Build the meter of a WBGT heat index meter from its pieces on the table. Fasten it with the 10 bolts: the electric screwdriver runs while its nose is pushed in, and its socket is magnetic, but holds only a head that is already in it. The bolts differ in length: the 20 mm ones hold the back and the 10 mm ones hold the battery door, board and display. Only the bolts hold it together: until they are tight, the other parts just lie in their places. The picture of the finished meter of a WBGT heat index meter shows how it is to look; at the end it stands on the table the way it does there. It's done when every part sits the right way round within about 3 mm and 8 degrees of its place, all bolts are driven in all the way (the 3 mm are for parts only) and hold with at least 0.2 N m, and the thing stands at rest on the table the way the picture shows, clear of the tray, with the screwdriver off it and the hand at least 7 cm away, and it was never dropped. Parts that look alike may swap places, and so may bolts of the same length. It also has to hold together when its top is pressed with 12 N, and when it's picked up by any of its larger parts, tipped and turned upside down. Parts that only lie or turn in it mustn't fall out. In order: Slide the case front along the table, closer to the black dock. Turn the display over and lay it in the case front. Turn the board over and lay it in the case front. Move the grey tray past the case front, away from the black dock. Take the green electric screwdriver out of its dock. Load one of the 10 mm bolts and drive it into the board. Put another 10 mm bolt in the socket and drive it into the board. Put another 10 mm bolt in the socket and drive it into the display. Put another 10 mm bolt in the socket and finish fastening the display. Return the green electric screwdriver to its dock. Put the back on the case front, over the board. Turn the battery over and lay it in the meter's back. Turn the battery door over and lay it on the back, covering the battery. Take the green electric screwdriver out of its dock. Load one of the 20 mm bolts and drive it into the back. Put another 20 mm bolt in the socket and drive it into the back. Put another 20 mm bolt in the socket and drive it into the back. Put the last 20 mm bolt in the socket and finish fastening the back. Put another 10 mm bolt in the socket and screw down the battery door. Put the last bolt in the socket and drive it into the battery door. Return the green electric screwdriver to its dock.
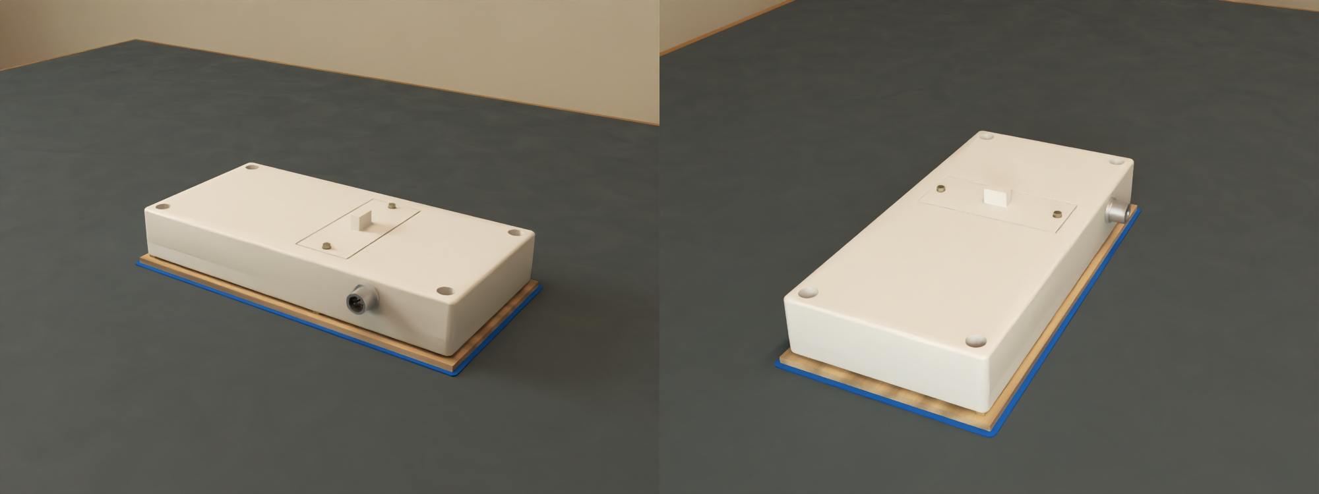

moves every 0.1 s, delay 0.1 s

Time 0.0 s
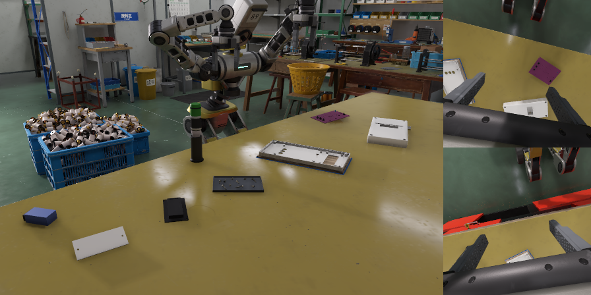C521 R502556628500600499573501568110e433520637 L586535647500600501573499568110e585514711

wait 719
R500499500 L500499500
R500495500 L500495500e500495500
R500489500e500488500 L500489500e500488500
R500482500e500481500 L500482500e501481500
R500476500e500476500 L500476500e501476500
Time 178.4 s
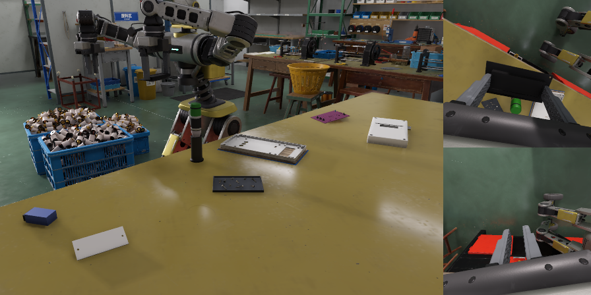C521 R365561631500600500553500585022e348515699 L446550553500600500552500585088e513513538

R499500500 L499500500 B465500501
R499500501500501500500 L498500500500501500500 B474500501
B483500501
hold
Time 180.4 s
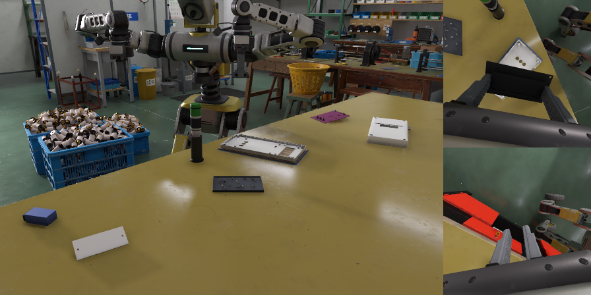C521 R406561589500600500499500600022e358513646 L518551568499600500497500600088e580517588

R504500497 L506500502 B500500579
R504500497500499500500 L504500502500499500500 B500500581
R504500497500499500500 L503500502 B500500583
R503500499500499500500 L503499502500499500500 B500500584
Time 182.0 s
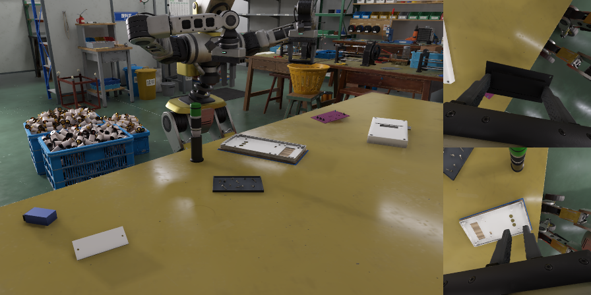C521 R506561564500600500415500553022e432513555 L584551646499600500414499552088e601518709

R494500498 L498500494 B500500559
R492500497500502500500 L498500493500502500500 B500500554
R492500497500502500500 L499499492500502500500 B500500549
R492500497500502500500 L500499492500502500500 B500500544
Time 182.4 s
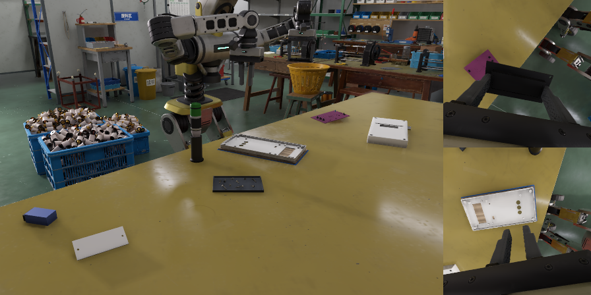C521 R521561569500600500408500540022e451513548 L586551662499600500408499539088e592517729

R492500497500502500500 L500500491500502500500 B500500539
R492500497500503499500 L499500491500502500500 B500500534
R492500496500503499500 L499500491500503499500 B500500528
R492499495500502500500 L500500491500503500500 B500500521
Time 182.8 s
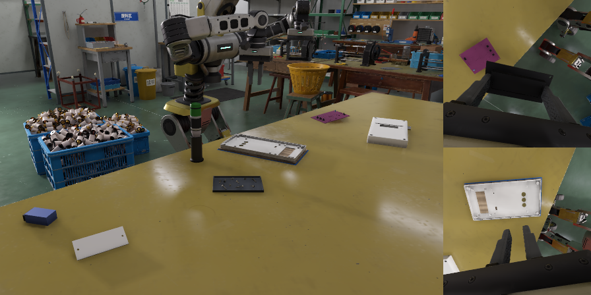C521 R529561573500600500406500533022e462514545 L586550670499600500405499531088e586516739

R491499495500502500500 L500500490500503500500 B500500515
R491500496500503500500 L500500489500503500500e502493491 B500500509
R491500496500503500500 L500499489
R491500496500503500500 L500499491500502500500
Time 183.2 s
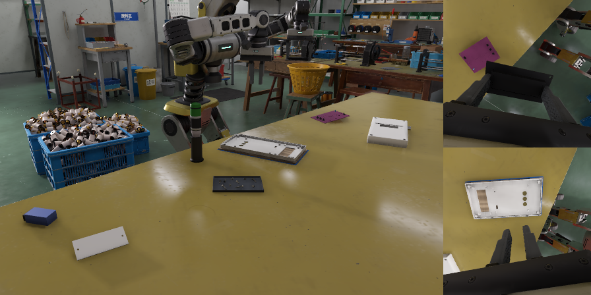C521 R529561573500600500406500533022e464515543 L586551670499600500405499532088e583514740

R493501496 L500500493500502500500
L500500496
R499500500500500501500
hold
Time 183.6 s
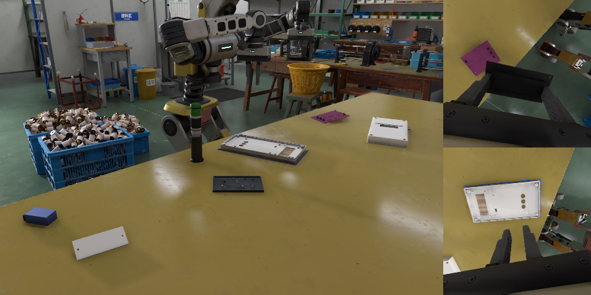C521 R526561572501600500406501535022e461516543 L586550667499600500406499534088e584513737

R500500500
hold
R499500499 L500500499500501500500
hold
R500500500 L500500500500500500500
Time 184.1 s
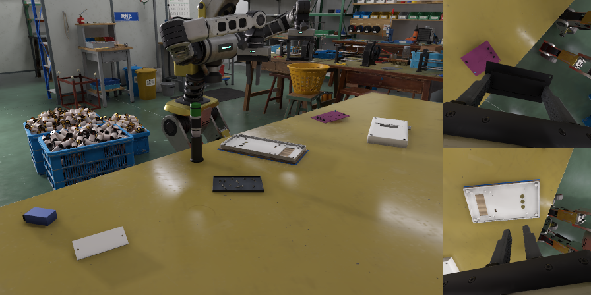C521 R526561572500600500406500535022e461516543 L586550667499600500406499534088e584513737

hold
hold
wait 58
R501499502502498500505 L499497499498500502500
R503496505506495499500 L497491496495502506500
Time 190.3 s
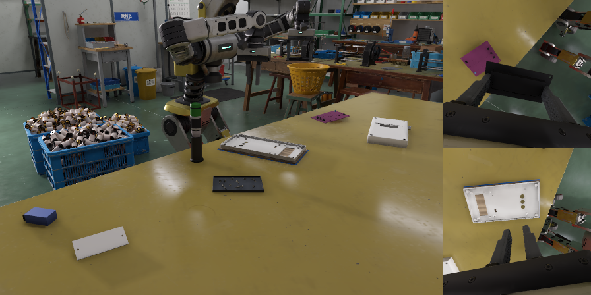C521 R526561572500600500406500535022e461516543 L586550667499600500406499534088e584513737

R506493508511491497500 L494486490490503512500
R509490512517486495500 L489485482485504518500
R511488515521484494504 L485487476482504522500
R512486516522484492500 L483489473481503523500
